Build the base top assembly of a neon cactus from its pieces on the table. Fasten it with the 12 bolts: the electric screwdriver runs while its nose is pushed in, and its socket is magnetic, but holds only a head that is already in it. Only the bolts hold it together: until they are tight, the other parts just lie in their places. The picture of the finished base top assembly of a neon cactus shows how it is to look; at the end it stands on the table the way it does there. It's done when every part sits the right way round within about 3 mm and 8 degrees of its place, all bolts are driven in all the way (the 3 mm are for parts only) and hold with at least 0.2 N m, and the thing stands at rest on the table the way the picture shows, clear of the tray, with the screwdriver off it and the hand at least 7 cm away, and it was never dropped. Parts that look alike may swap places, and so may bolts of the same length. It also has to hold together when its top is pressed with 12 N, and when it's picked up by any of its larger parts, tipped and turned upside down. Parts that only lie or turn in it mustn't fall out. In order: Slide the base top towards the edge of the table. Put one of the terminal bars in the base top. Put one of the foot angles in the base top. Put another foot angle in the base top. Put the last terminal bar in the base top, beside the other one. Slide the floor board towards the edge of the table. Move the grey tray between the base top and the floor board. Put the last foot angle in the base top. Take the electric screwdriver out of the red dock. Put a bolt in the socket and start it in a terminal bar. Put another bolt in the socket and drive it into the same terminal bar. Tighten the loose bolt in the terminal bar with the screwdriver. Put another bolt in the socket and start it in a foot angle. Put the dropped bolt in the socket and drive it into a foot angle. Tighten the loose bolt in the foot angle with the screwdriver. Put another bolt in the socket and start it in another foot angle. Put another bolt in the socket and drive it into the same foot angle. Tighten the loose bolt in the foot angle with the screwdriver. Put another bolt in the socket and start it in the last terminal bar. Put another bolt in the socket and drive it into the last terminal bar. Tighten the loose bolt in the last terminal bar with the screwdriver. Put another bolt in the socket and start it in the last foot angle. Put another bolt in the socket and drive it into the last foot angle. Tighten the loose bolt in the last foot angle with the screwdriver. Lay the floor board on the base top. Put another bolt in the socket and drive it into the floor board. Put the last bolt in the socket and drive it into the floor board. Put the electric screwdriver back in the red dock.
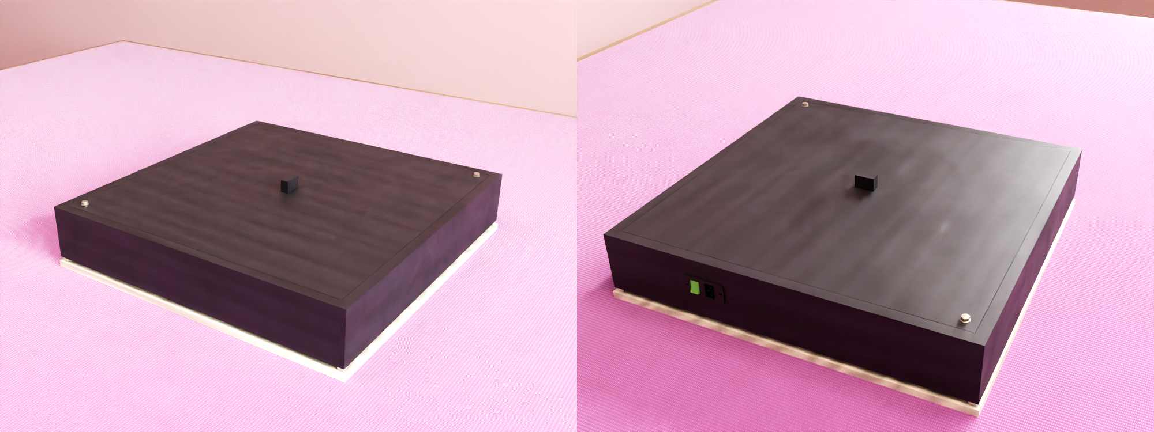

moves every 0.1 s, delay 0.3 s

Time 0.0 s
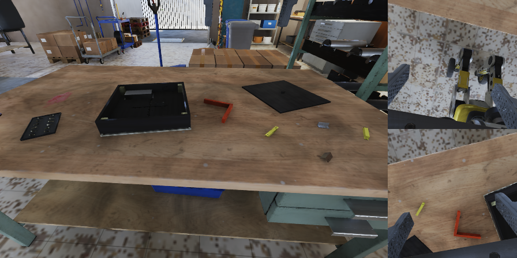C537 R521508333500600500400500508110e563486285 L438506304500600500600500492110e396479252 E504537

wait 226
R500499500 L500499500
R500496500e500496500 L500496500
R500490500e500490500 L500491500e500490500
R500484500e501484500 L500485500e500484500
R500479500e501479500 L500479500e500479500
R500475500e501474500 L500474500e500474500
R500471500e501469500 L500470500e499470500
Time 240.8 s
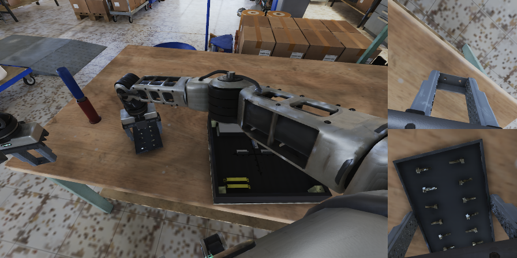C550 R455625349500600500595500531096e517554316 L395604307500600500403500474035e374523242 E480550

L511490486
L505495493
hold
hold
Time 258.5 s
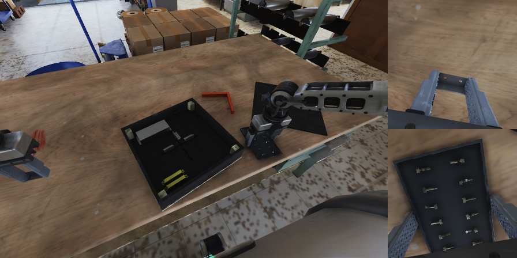C550 R562629342500600500597500523096e609543297 L402597296500600500403500475035e372521234 E480550

hold
hold
hold
R500497499
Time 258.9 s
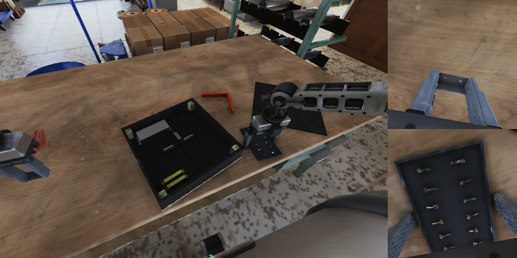C550 R562629343500600500597500523108e609543297 L402597296500600500403500475035e372521234 E480550

R500493499
R500487500
R501482500
R501479500
R500477500
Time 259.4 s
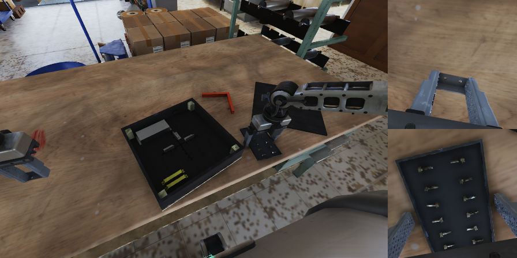C550 R562627342500600500597500523108e609542296 L402597296500600500403500475035e372521234 E480550

R500473500
R501470500
R501474500
R500481499
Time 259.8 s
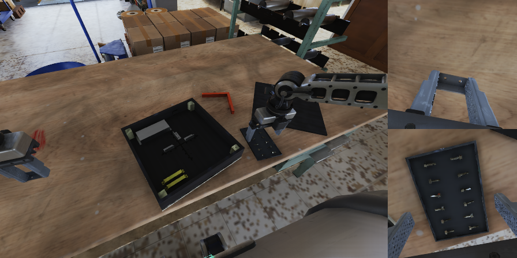C550 R562616342500600500597500523108e611539294 L403597296500600500403500475035e372521234 E480550

R500490499
R500496500
hold
hold
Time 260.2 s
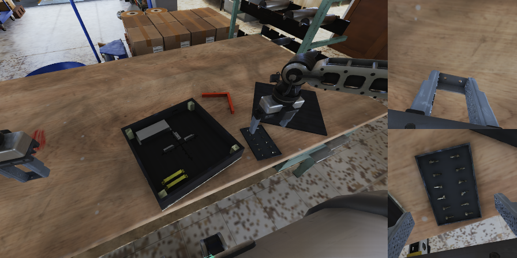C550 R562607342500600500597500523108e613537293 L403597296500600500403500475035e372521234 E480550

hold
hold
hold
hold
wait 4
